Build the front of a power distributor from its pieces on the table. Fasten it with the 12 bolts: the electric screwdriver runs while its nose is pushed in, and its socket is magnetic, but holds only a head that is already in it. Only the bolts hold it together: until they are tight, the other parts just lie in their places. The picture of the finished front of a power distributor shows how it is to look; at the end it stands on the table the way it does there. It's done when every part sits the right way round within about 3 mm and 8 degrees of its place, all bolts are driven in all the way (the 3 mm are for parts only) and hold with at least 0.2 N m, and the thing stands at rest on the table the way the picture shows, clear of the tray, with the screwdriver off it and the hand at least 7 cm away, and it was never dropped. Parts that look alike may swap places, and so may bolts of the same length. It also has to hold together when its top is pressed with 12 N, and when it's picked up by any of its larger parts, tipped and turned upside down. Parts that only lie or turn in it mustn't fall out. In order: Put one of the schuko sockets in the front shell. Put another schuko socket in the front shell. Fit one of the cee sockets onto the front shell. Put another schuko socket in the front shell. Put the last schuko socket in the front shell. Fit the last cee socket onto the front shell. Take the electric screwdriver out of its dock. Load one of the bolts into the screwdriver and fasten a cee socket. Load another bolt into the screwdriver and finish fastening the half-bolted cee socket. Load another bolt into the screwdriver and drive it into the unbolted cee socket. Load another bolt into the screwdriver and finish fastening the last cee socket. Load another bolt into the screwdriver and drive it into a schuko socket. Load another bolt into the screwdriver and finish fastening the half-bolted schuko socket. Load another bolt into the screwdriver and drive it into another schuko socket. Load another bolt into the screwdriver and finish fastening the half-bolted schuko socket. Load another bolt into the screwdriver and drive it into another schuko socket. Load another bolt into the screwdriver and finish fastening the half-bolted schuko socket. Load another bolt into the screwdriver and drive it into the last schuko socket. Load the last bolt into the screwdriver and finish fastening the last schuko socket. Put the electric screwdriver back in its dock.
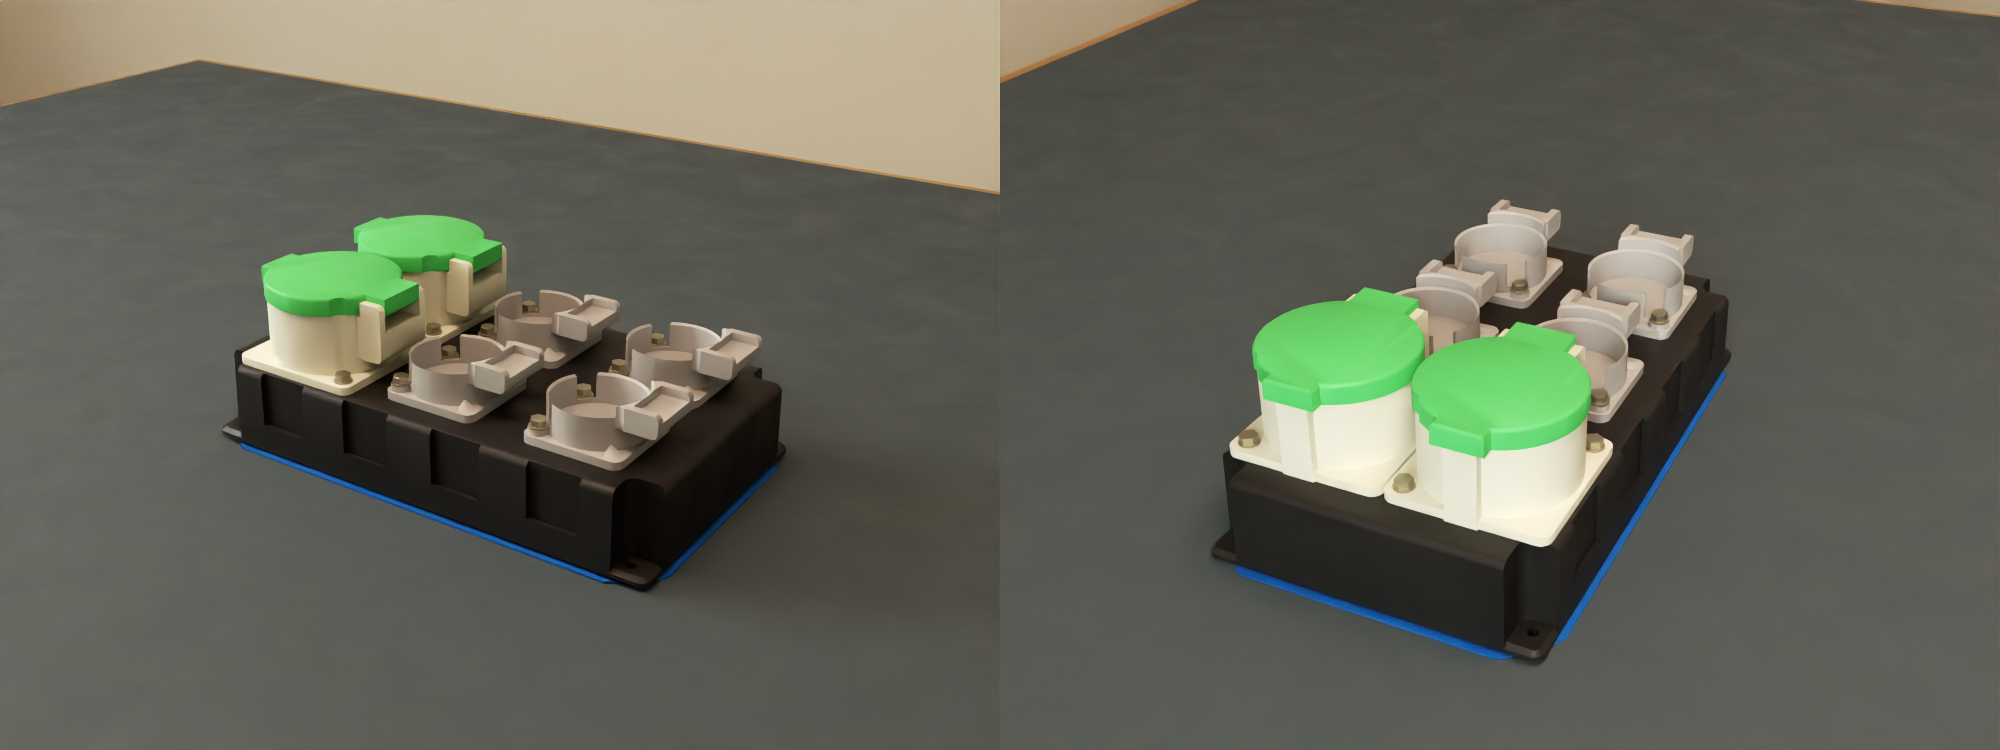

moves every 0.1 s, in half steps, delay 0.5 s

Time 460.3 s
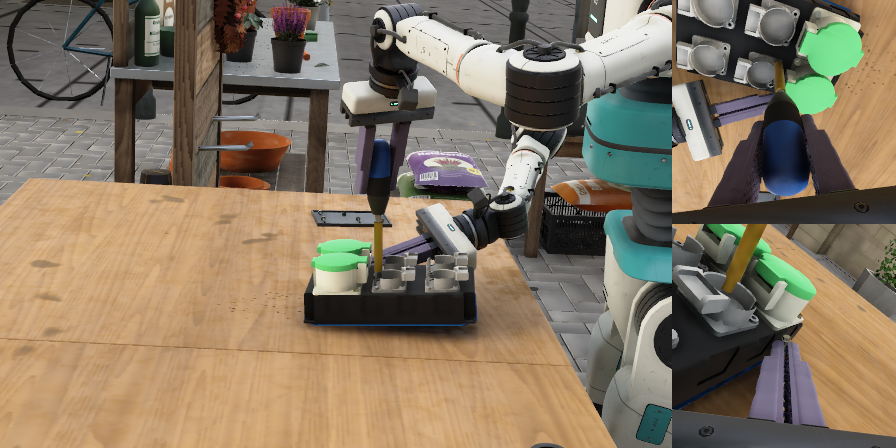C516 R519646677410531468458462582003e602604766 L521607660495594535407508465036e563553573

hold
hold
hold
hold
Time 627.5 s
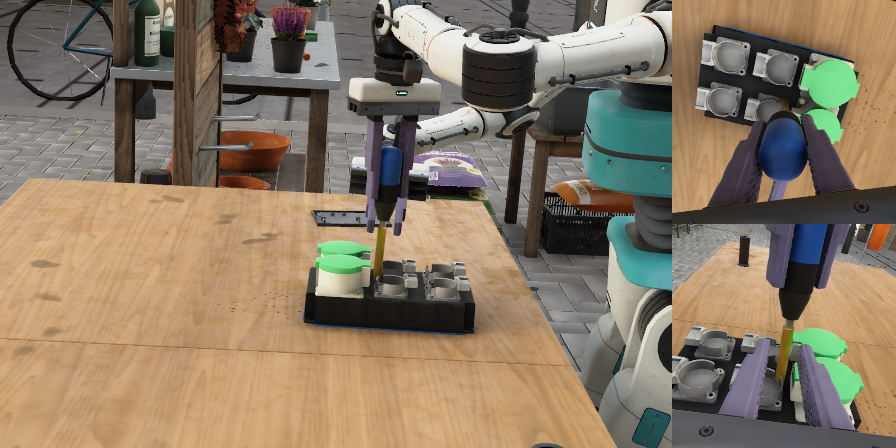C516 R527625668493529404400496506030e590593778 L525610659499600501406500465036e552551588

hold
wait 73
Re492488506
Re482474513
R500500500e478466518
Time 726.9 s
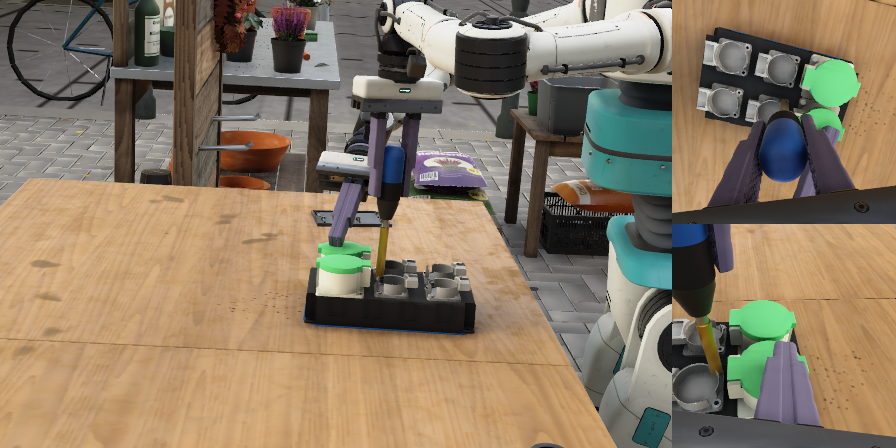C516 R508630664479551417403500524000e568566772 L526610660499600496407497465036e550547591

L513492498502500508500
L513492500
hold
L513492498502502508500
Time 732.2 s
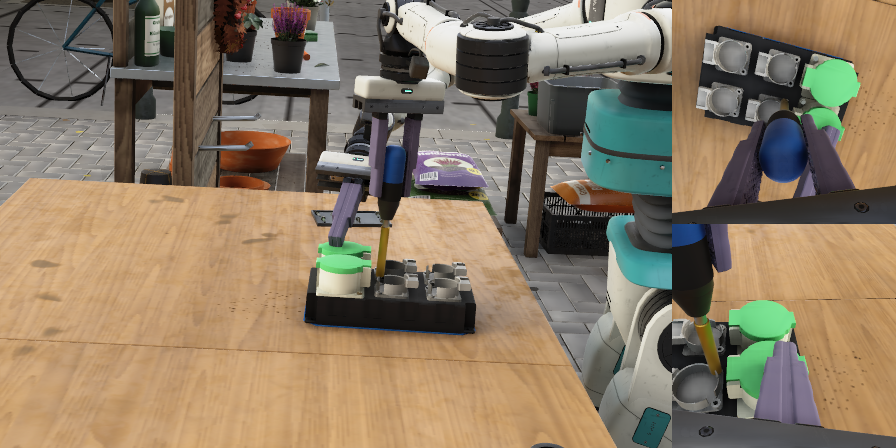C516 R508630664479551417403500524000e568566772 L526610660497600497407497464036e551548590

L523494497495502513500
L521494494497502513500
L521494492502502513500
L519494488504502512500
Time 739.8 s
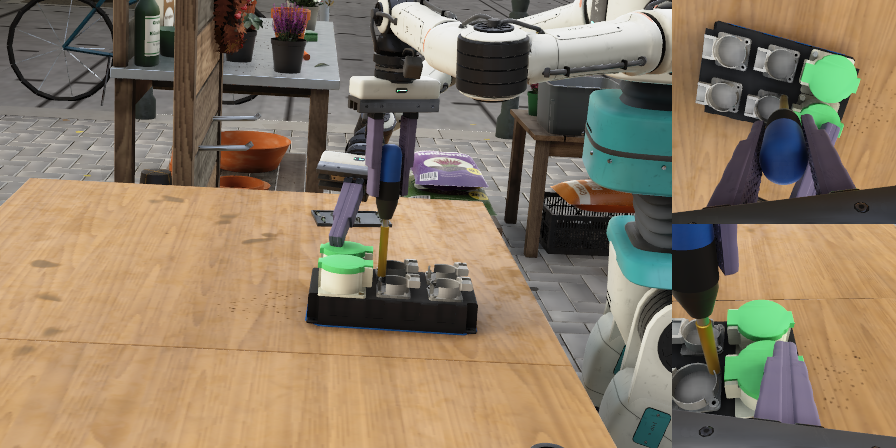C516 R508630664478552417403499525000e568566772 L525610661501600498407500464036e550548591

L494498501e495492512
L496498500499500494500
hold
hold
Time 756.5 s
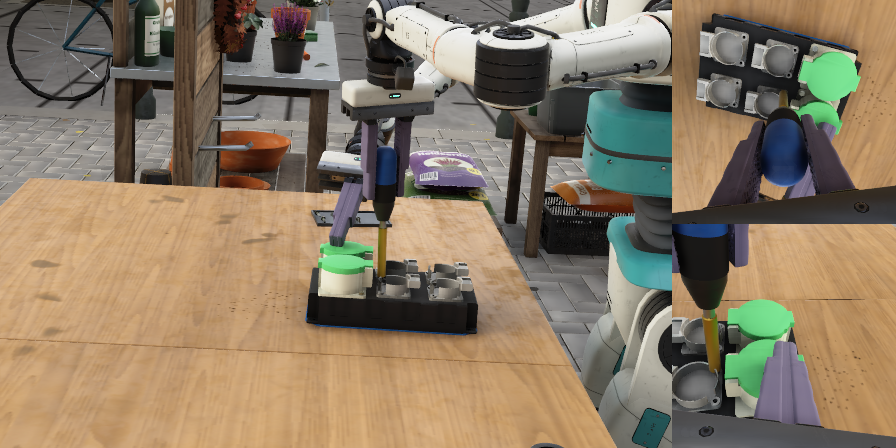C516 R508630664479551417403499524000e568566772 L524610658503599511406507466036e555549582

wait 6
L501498484504504496500
L501498484504514496500
L501498484504524496500
L503498483504532496500
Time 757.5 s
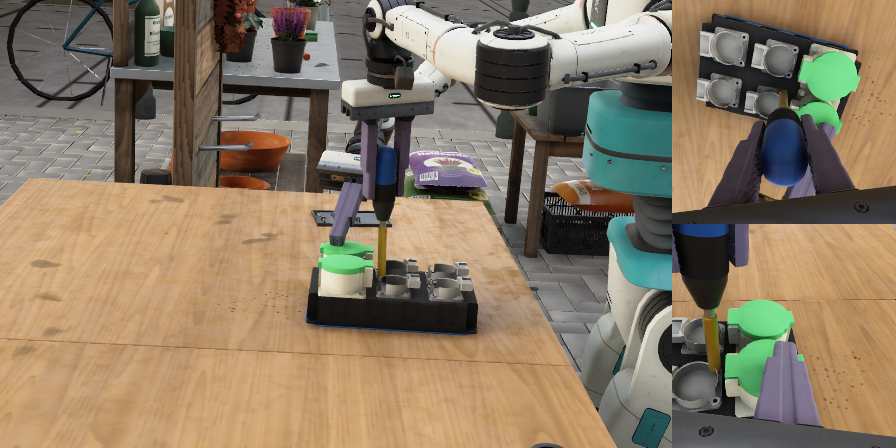C516 R508630664479551417403499524000e568566772 L524609658503599511406507466036e555549582

L503498483505536497500
L503500483505536497500
L503500483504536496500
L501498484503536496500
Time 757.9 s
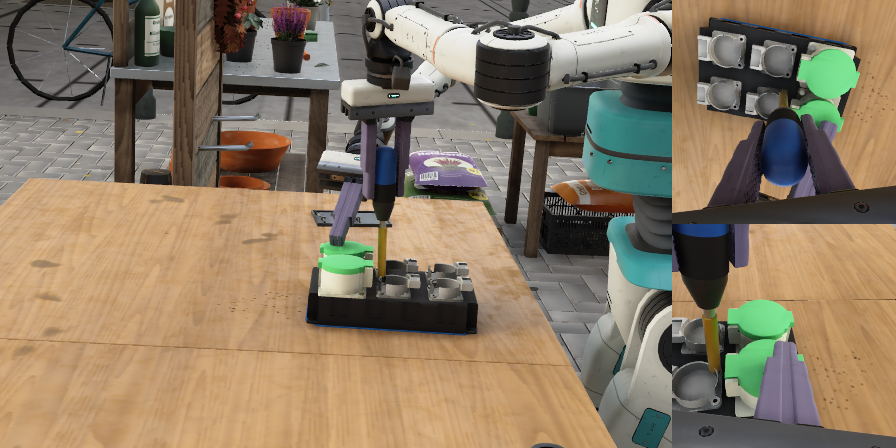C516 R508630664479551417403499524000e568566772 L524609658504599512404507473036e555549582

L503498483503536496500e505494493
L502498481504536496500
L502498481504538496500
L503498483503536496500
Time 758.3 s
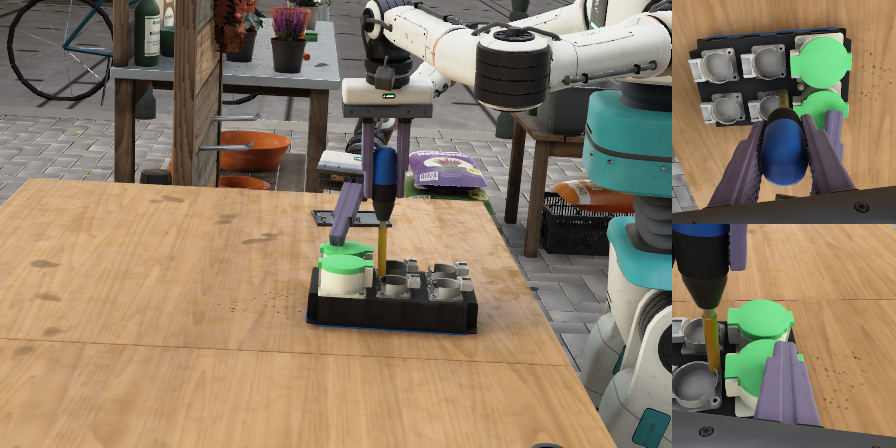C516 R508630664479551417403499524000e568566772 L524609658505599512400505499036e555550582

L502498481502502495500
L500498482500450491500
L500498482498414487500
L498498483497404486500e509496482
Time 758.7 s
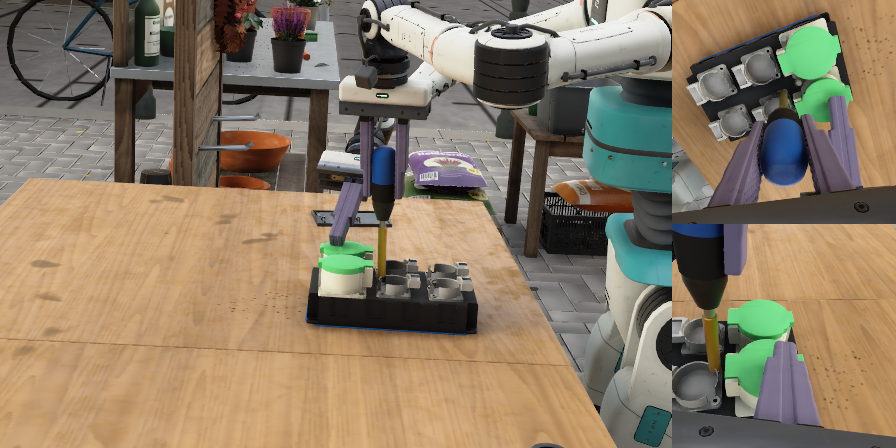C516 R508630664479551417403499524000e568566772 L524609659506599511404503527036e555549583

L498498483498402487500
L500498482498402487500
L498498483500402487500
L498500483500404487500e509496487
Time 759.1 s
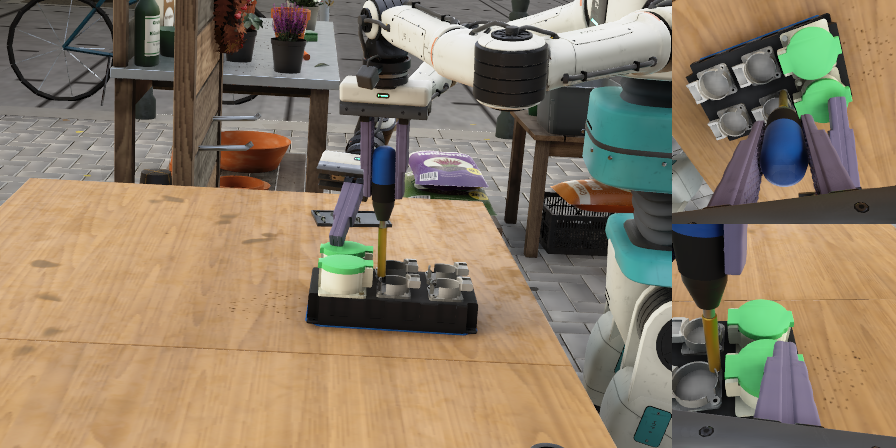C516 R508630664479551417403499524000e568566772 L524609659505599511401504513036e555550583

L498500483500404487500
L498500483501402488500
L501500484501402488500
L499500485501402488500
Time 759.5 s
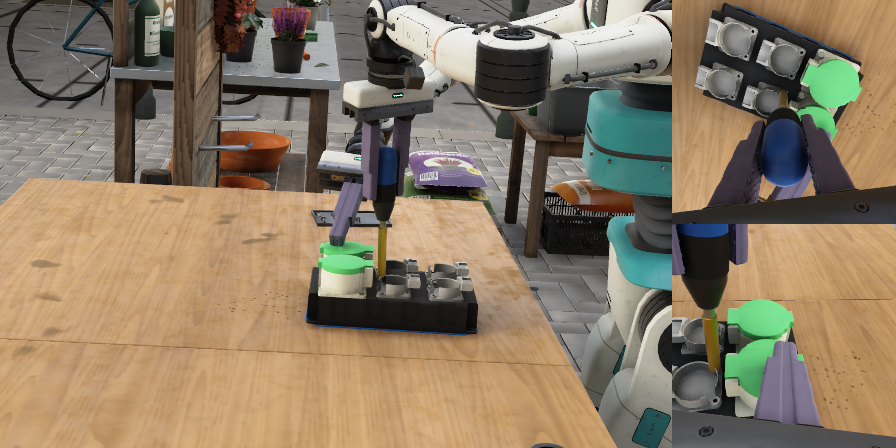C516 R508630664479551417403499524000e568566772 L524609658502599511417508444036e555549582

L499500485502402490500e505498488
L498500483502402490500
L498500483502402490500
L500498482502404490500
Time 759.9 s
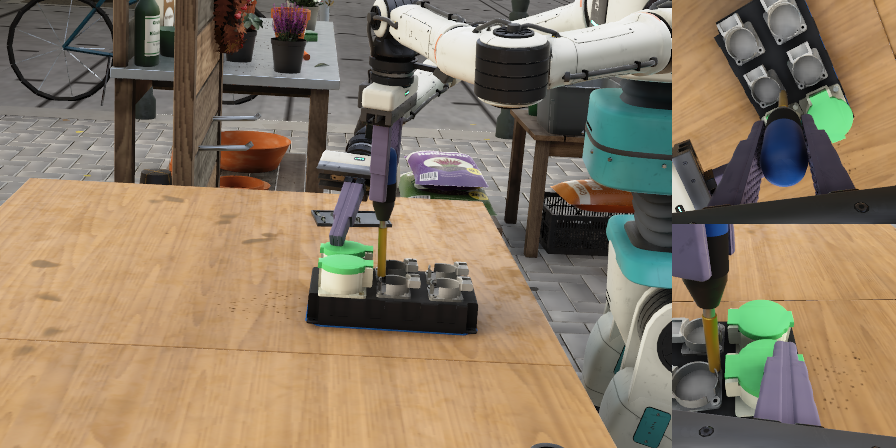C516 R508630664479551417403499524000e568566772 L524609657500600509475509404036e555549583

L498498483502428495500
L499500485503466496500
hold
L496500484504496500500
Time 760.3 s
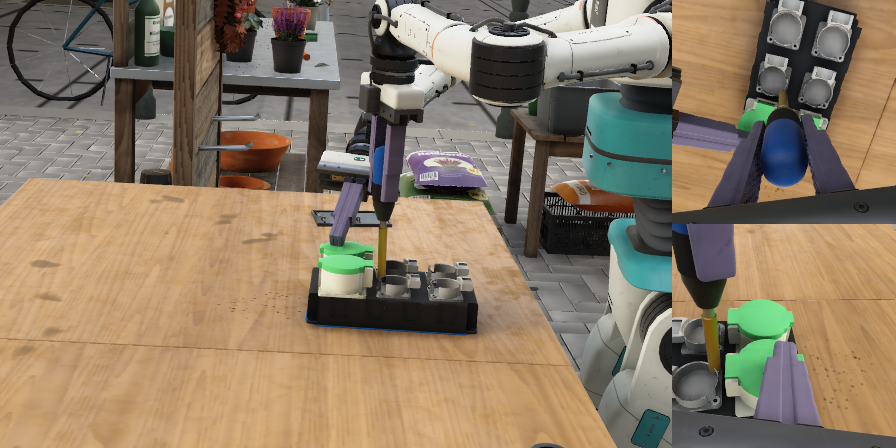C516 R508630664478551417403499524000e568567772 L525610657500600506545505411036e554549584

hold
L496498484
hold
hold
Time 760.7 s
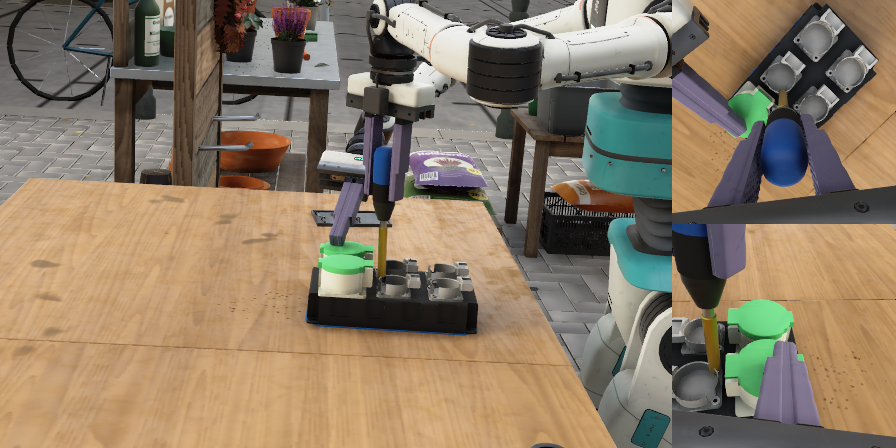C516 R508630664479551417403499524000e568567772 L525609657501600504577502436036e553549585

hold
hold
hold
hold
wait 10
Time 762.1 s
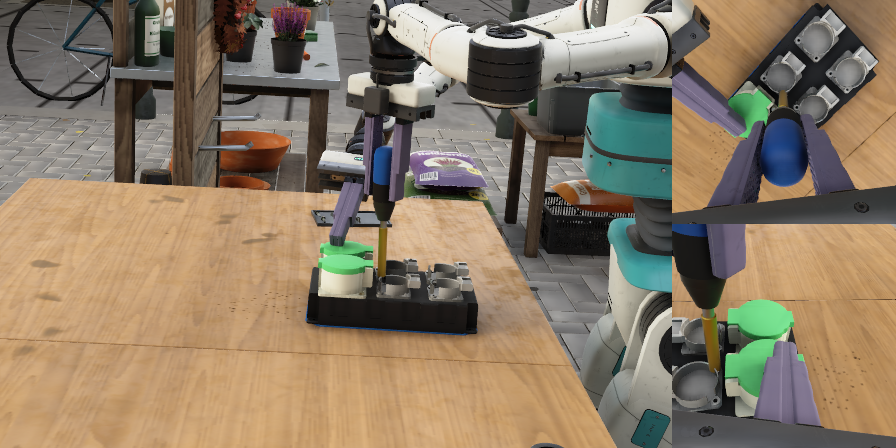C516 R508630664479551417403499524000e568567772 L525609657501600504577502436036e553549585

hold
hold
hold
hold
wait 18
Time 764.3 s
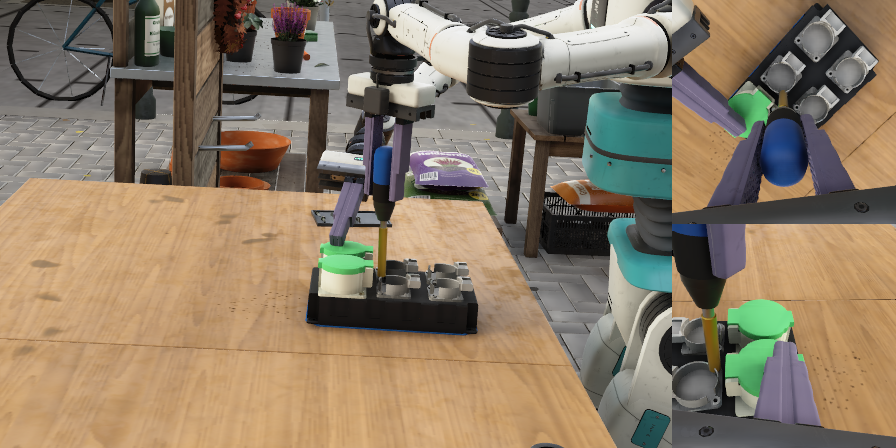C516 R508630664479551417403499524000e568567772 L525609657501600504577502436036e553549585

hold
hold
hold
hold
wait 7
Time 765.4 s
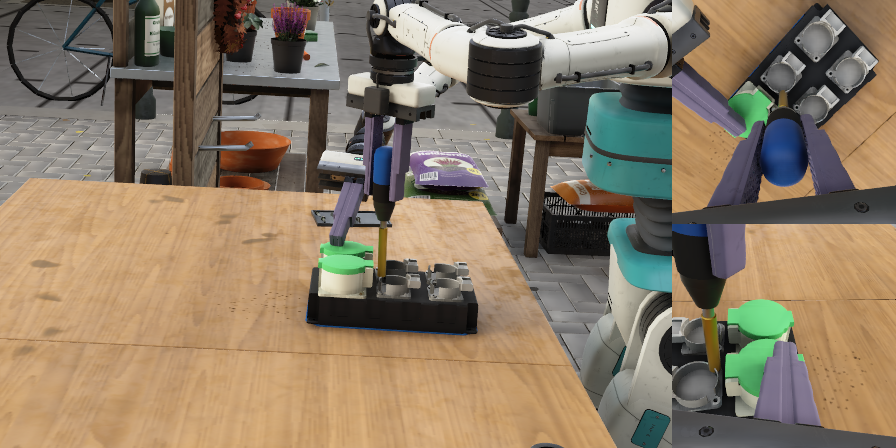C516 R508630664479551417403499524000e568567772 L525609657501600504577502436036e553549585

hold
hold
hold
hold
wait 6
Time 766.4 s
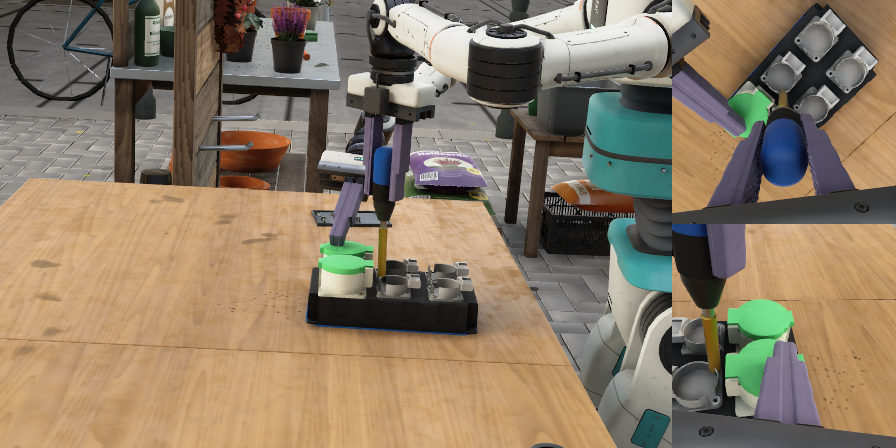C516 R508630664479551417403499524000e568567772 L525609657501600504577502436036e553549585

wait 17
L496498488504498498500
L495498494501498497500
L495498498499500498500
L492496502496500497500
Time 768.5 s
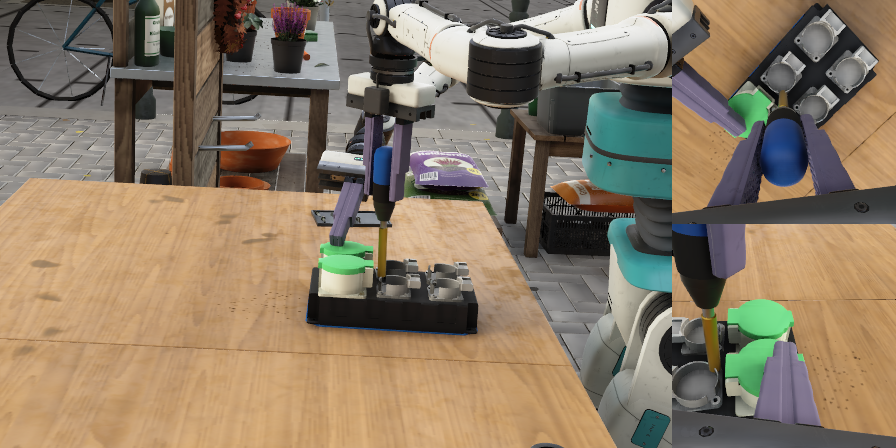C516 R508630664479551417403499524000e568567772 L525610657501600504577502436036e553549585

L491496504495500498500
L493496508495500498500
L491496509495500498500
L492496511495500498500
L493496508497516499500
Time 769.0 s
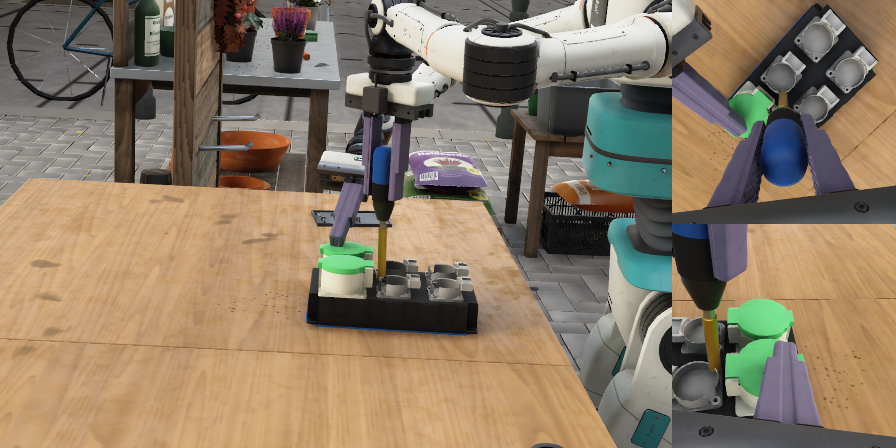C516 R508630664479551417403499524000e568567772 L525610658501600502577500436036e552549588

L494496505503538501500
L495496503506562499500
L493496504510580497500
L494496505510588497500
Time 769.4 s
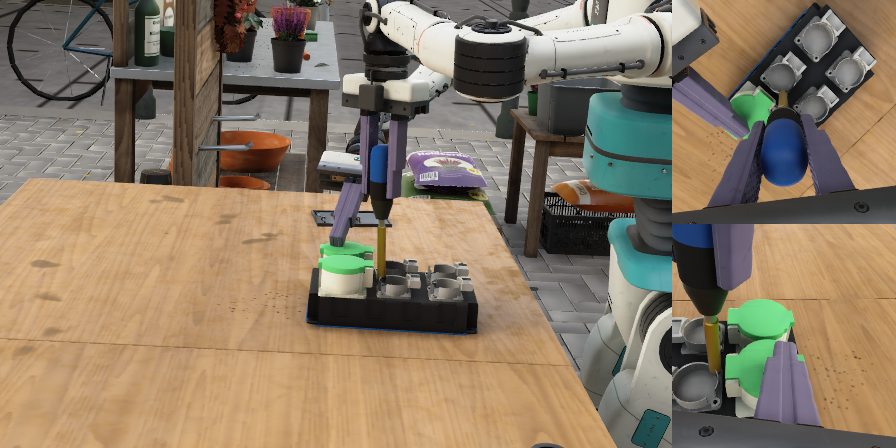C516 R508630664478552417403499524000e568566772 L524610659503600497577495436036e549549593

L496496504510588497500e504494489
L496496504511590495500
L496496504511590495500
L498496505511590495500
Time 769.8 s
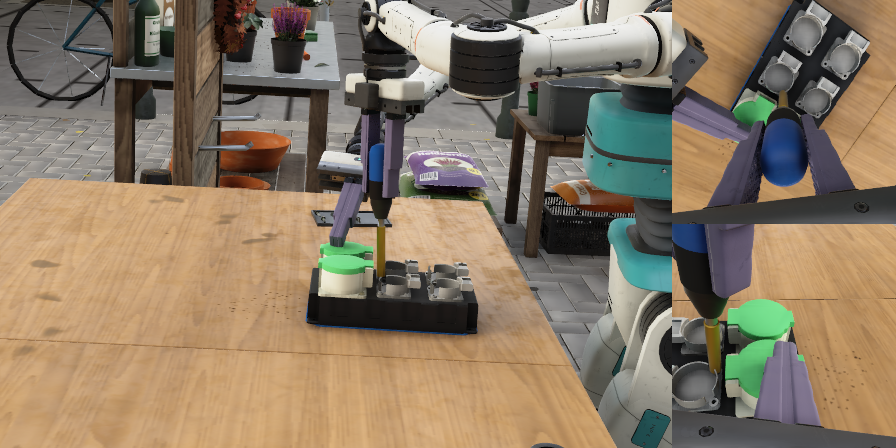C516 R508630664478552417403499524000e568567772 L524610660503600495557494418036e548549594

L500496504511590495500e504496494
L500496504511590495500
L500496504511588495500
L499496503508576494500
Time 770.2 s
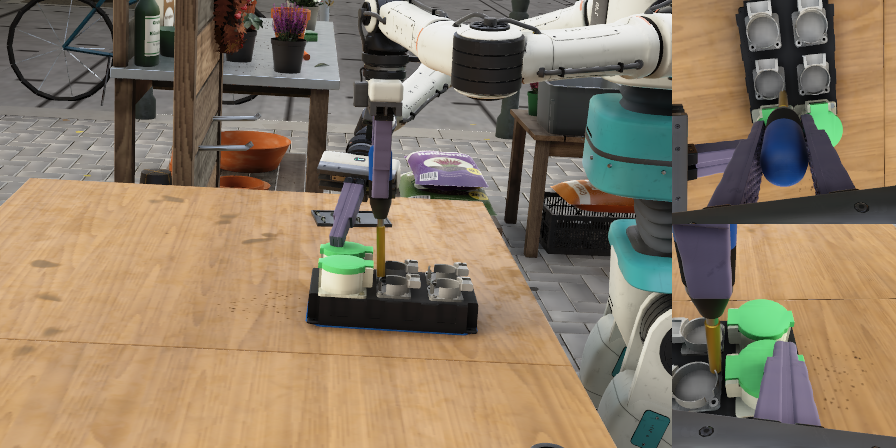C516 R508630664478552417403499525000e567567772 L523610660503600498493498400036e549548593

L499496503506560495500
L499496503504534496500
L498496501503512496500
hold
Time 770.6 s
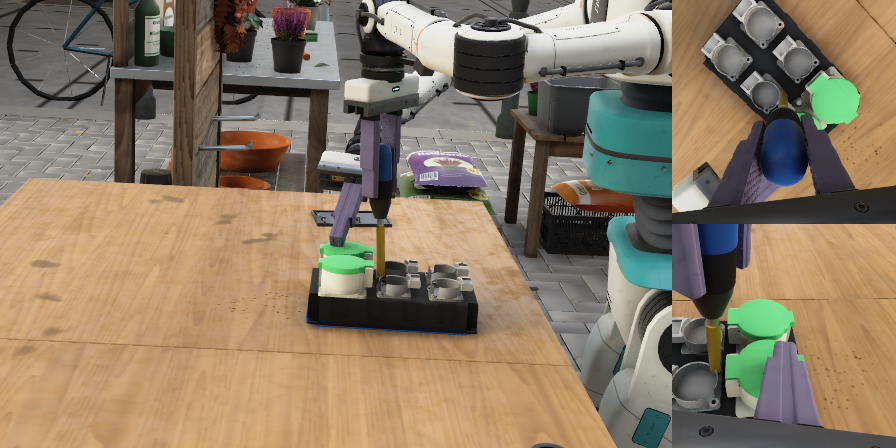C516 R508630664479552417403499524000e568566772 L523610661504600500432503427036e549548592

L498496501503500496500
hold
hold
hold
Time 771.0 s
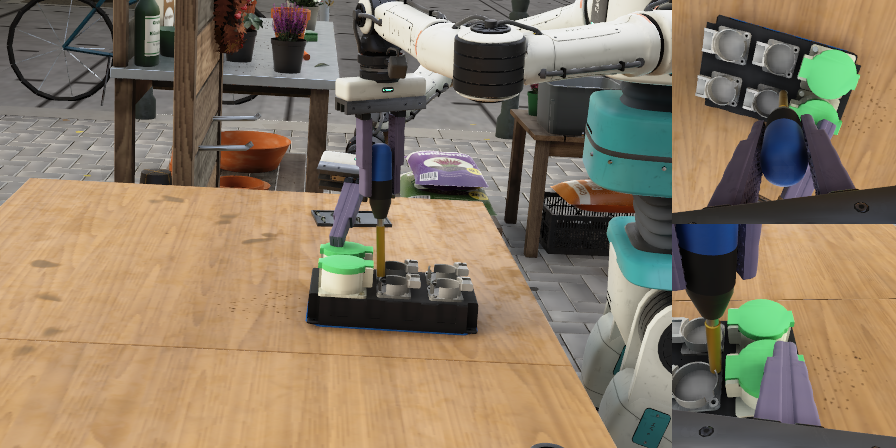C516 R508630664479552417403499524000e568566772 L523610662506600501407506464036e549549593

hold
hold
hold
hold
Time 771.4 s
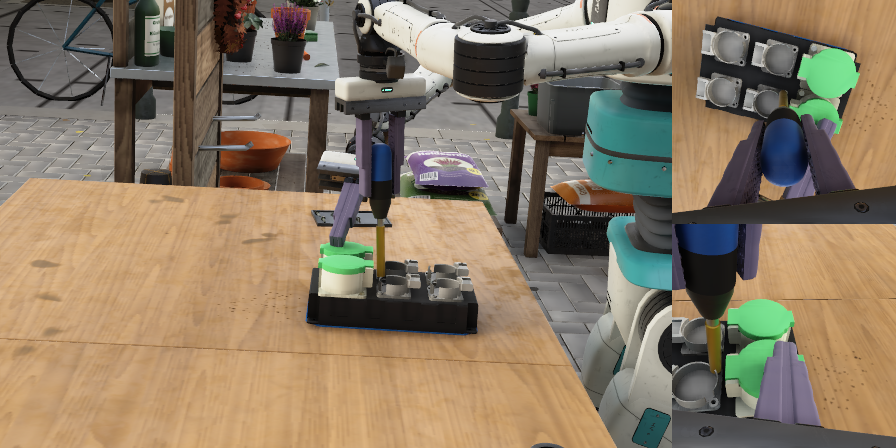C516 R508630664479552417403499524000e568566772 L523610662506600501407506465036e549549593

hold
hold
hold
hold
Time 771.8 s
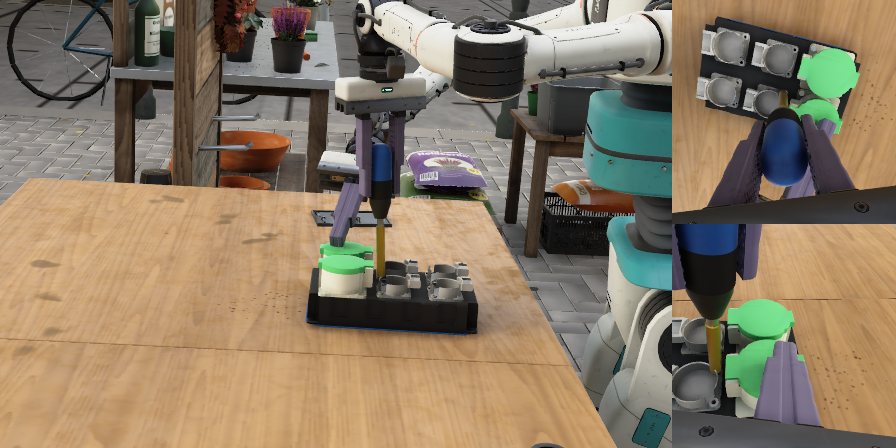C516 R508630664479552417403499524000e568566772 L523610662506600501407506465036e549549593

hold
hold
hold
hold
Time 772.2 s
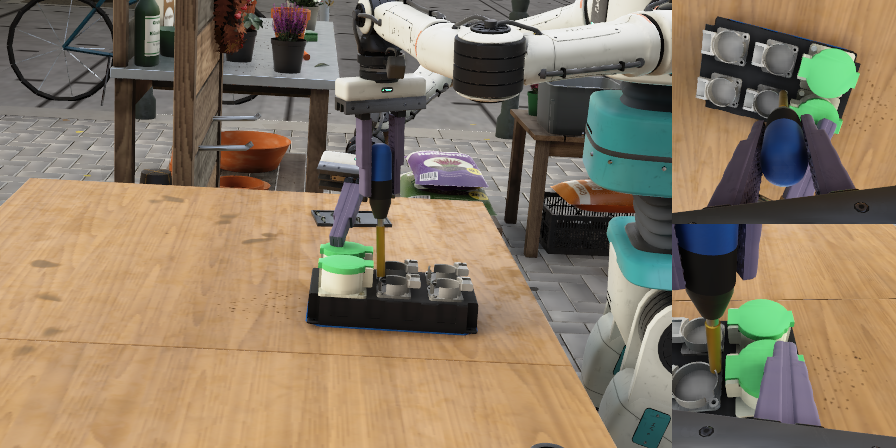C516 R508630664479552417403499524000e568566772 L523610662506600501407506465036e549549593

hold
hold
hold
hold
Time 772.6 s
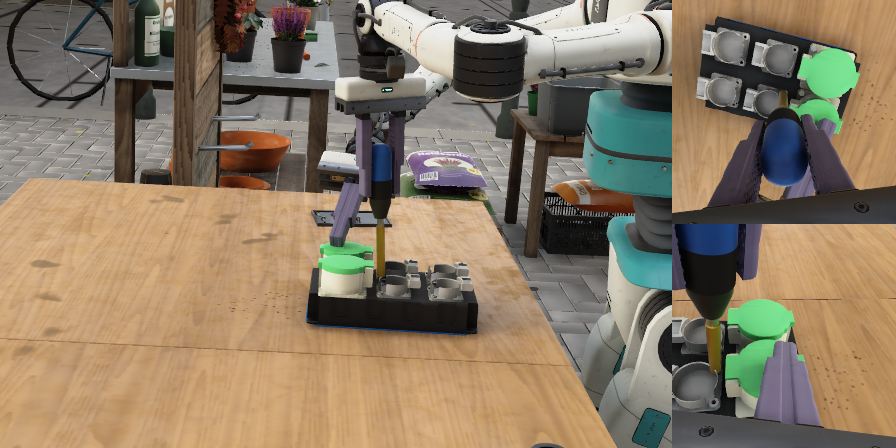C516 R508630664479552417403499524000e568566772 L523610662506600501407506465036e549549593

hold
hold
hold
hold
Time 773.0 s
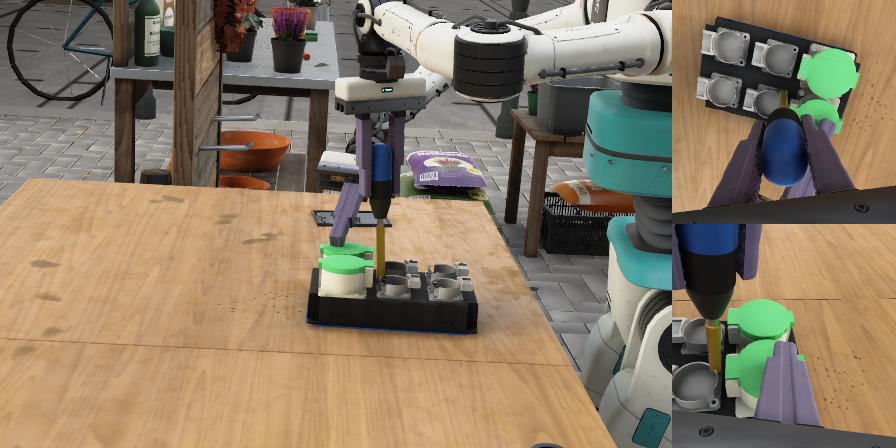C516 R508630664479552417403499524000e568566772 L523610662506600501407506465036e549549593

hold
hold
hold
hold
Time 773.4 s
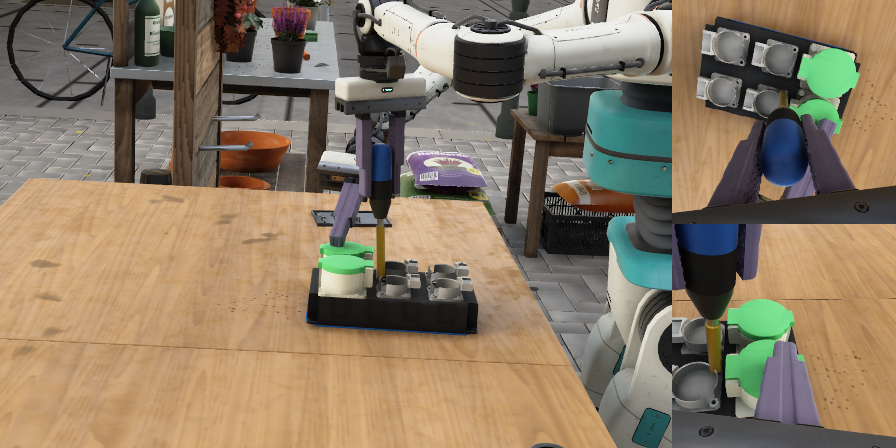C516 R508630664479552417403499524000e568566772 L523610662506600501407506465036e549549593

hold
hold
hold
hold
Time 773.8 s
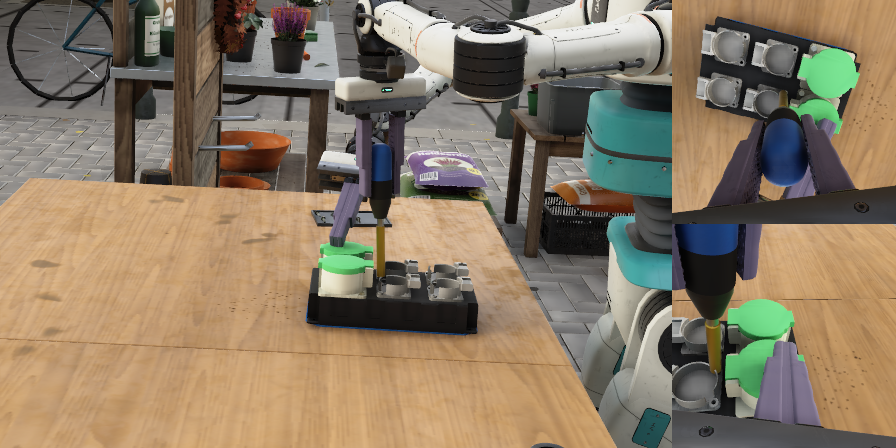C516 R508630664479552417403499524000e568566772 L523610662506600501407506465036e549549593

hold
hold
hold
hold
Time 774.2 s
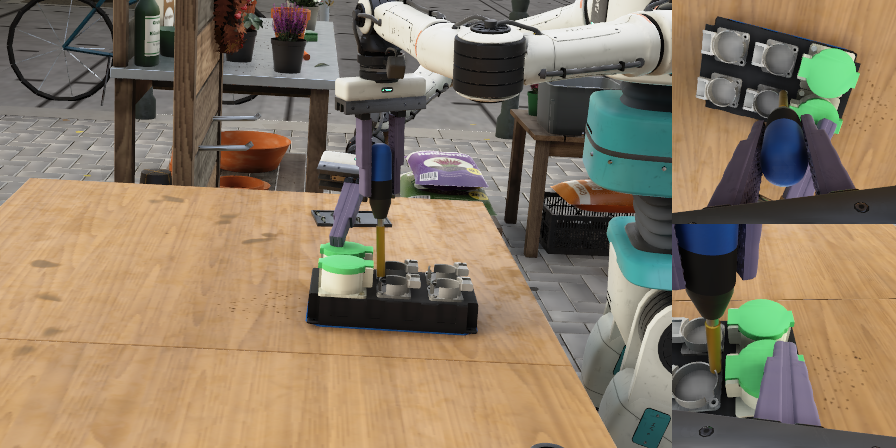C516 R508630664479552417403499524000e568566772 L523610662506600501407506465036e549549593

hold
hold
hold
hold
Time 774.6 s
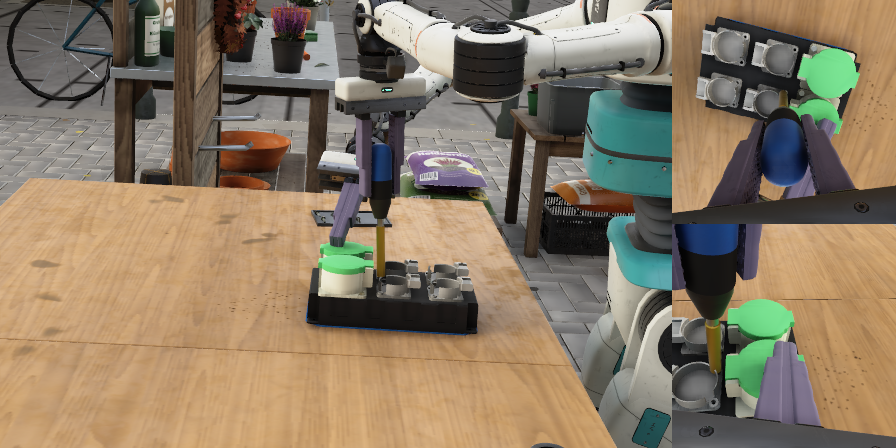C516 R508630664479552417403499524000e568566772 L523610662506600501407506465036e549549593

hold
hold
R512546507
R512540507
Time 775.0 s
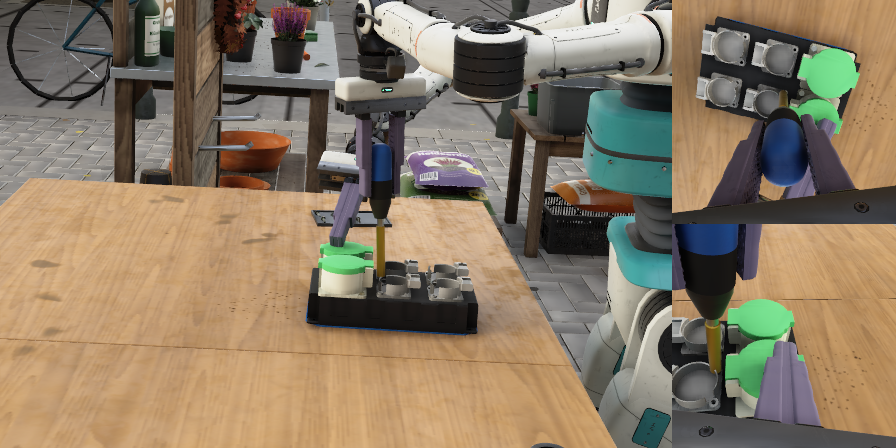C516 R508630664479552417403499524000e568566772 L523610662506600501407506465036e549549593

R512528510
R511514513
R512504523
R512494534
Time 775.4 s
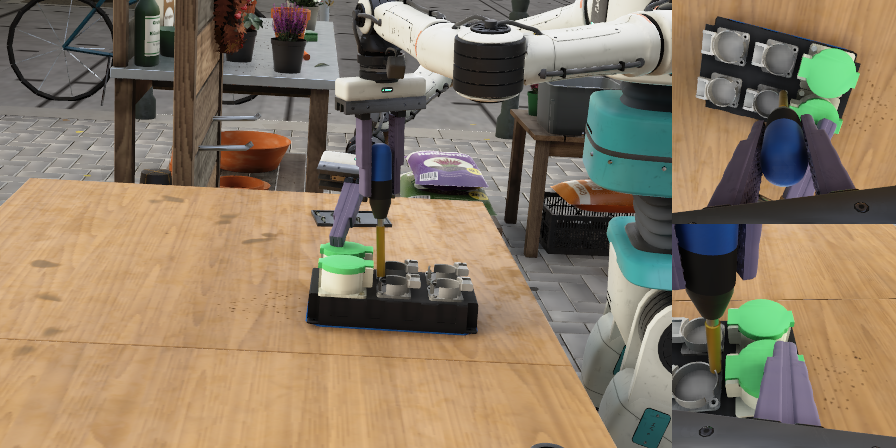C516 R508630664479552417403499524000e568566772 L523610662506600501407506464036e549549593

R514486547502500499500
R520484550496502500500
R528486535487504502500
R538490513479504502530
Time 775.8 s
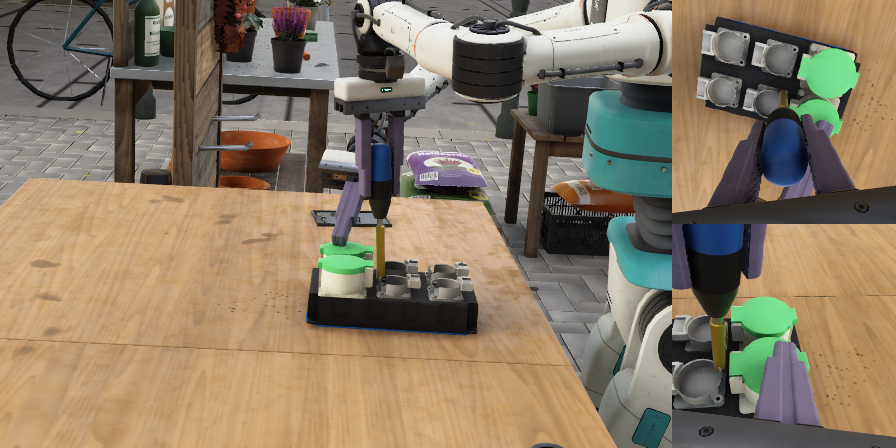C516 R509630665480554418403500524000e567564773 L523610662507600501407507465036e549549593

R543494492472506503500
R545496482466508503500
R544498481466508503500
R539502485470508502500
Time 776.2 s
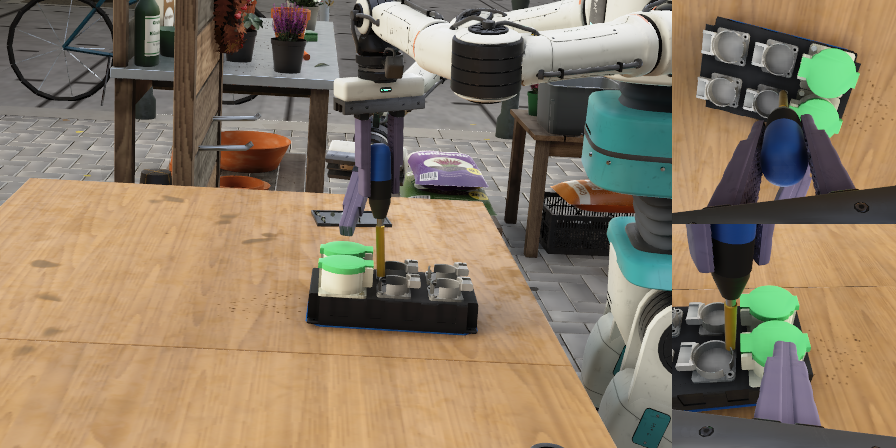C516 R512628674479555419403500525000e571561782 L523610662507600501407507465036e549549593

R530502488476506501500
R521502492483504502500
R509502496
R504502498
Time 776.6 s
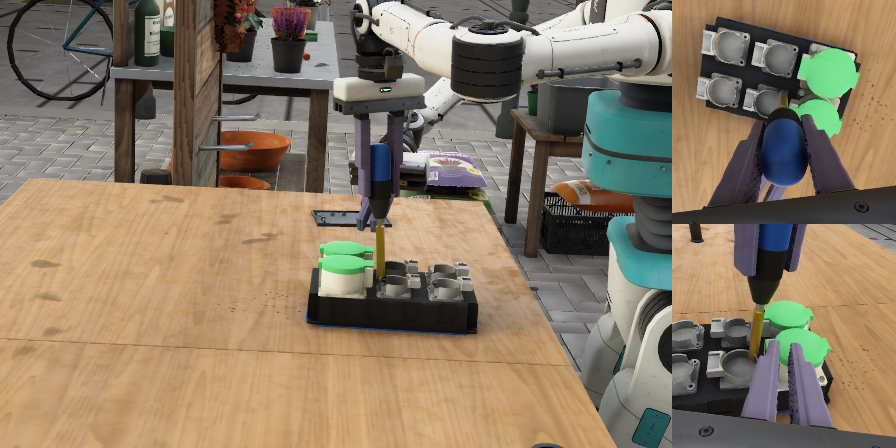C516 R521626674475537411404504529021e583575789 L522610662507600501407507465036e549549593

hold
hold
hold
hold
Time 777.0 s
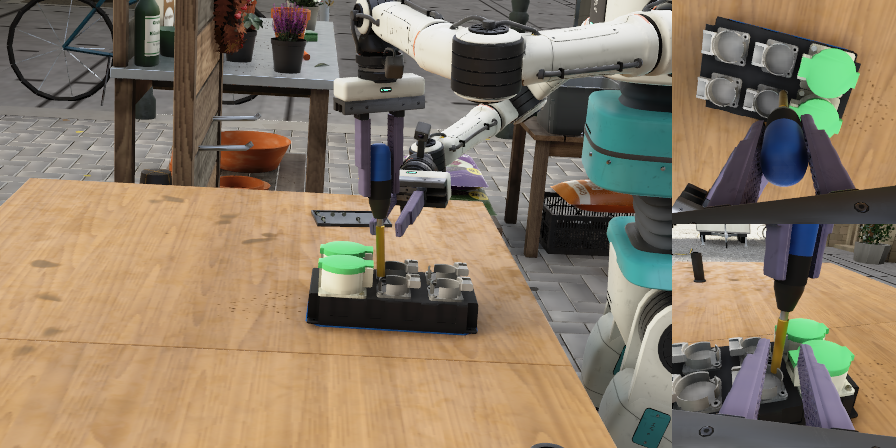C516 R528626671470521407406508532030e596591788 L522610662507600501407507465036e549549593

hold
hold
hold
hold
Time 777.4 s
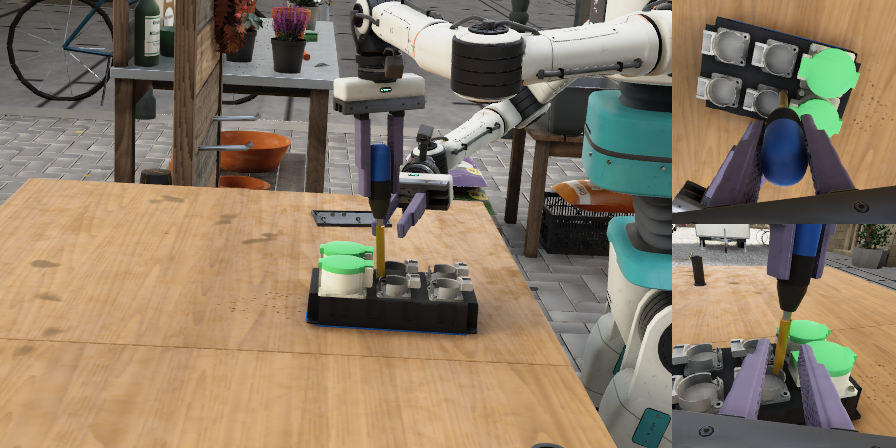C516 R528626671470520407406508532030e597592788 L523610662507600501407507465036e549549593

hold
hold
hold
hold
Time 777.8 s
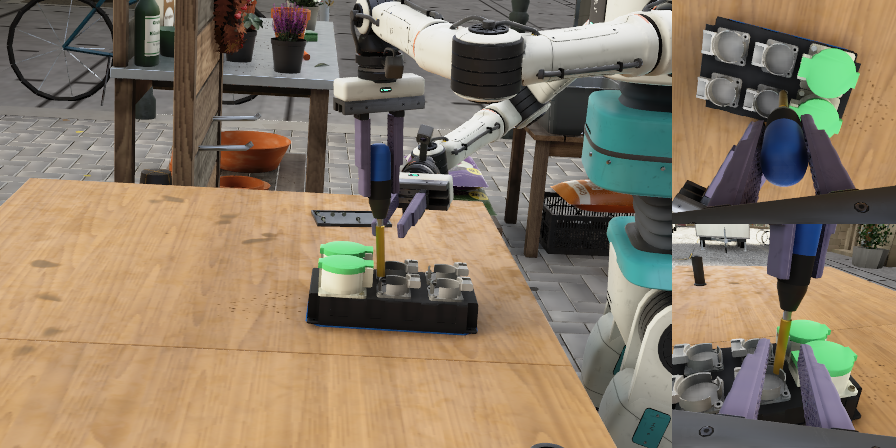C516 R528627671470520407406508532030e597592788 L523610662507600501407507465036e549549593

hold
hold
hold
hold
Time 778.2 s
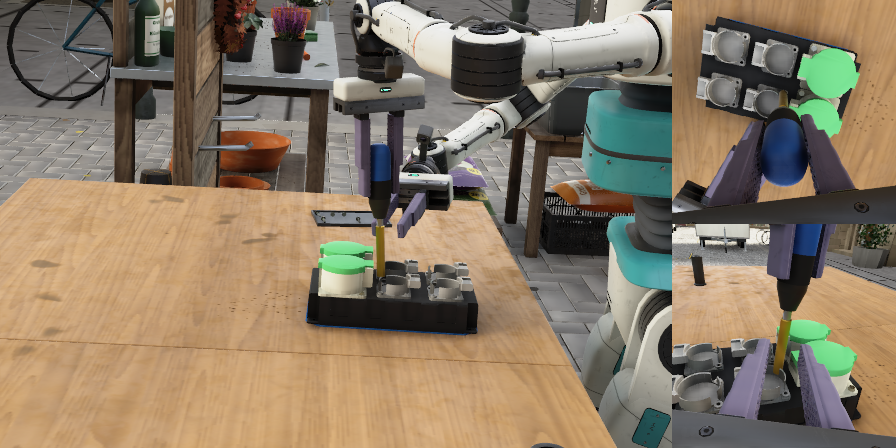C516 R528627671470520407406508532030e597592788 L522610662507600501407507465036e549549593

hold
hold
hold
hold
